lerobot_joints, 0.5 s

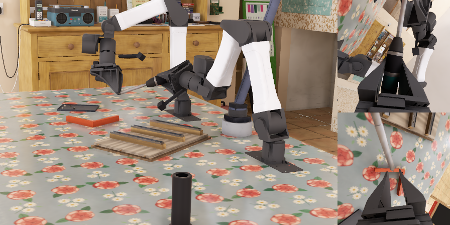R joints -16 1 112 63 59 21, 327 -270 116, 20 49 -85, 53 67 51, 26. L joints 79 20 135 -70 90 -62, 194 -197 159, 18 -98 9, 44 16 88, 34. Camera 938 1542 473, -40 -89 -22, -92 40 2
{"right_j1.pos": -15.9, "right_j2.pos": 1.3, "right_j3.pos": 111.6, "right_j4.pos": 63.2, "right_j5.pos": 58.5, "right_j6.pos": 21.3, "right_grip.pos": 35, "left_j1.pos": 79.1, "left_j2.pos": 19.8, "left_j3.pos": 135.0, "left_j4.pos": -69.8, "left_j5.pos": 89.5, "left_j6.pos": -62.4, "left_grip.pos": 46}

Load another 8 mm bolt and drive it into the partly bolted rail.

{"right_j1.pos": -16.4, "right_j2.pos": 1.7, "right_j3.pos": 108.9, "right_j4.pos": 66.2, "right_j5.pos": 58.5, "right_j6.pos": 20.7, "right_grip.pos": 39, "left_j1.pos": 78.7, "left_j2.pos": 19.8, "left_j3.pos": 135.0, "left_j4.pos": -69.6, "left_j5.pos": 89.5, "left_j6.pos": -62.4, "left_grip.pos": 32}
